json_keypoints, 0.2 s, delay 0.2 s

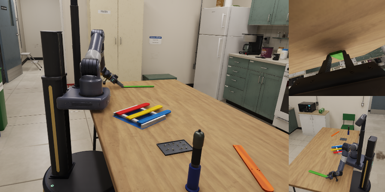R 230 517 17, 78 13 -62, -17 99 0, 37. Base. Camera 345 -1366 522, 5 95 -30, 100 -4 4
{"arm": {"points": [136.5, 501.0, 91.2, 234.5, 488.4, 17.3, 224.9, 544.8, 17.2]}, "base": [0.0, 0.0, 0.000]}

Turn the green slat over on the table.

{"arm": {"points": [143.6, 504.0, 142.8, 232.6, 505.7, 61.8, 230.0, 525.5, 61.7]}}
